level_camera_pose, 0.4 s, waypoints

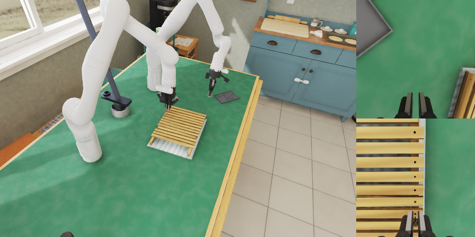R -15 794 975, 0 100 0, -94 0 33, 6. L 246 807 1136, -15 91 -40, -14 -41 -90, 8. Camera 889, 4 67 74, 100 -5 0
R496698494500600500406500533006 L562702534485591460486459410008

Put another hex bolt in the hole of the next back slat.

R496698494500600500406500533004 L566702537488594467527471408009
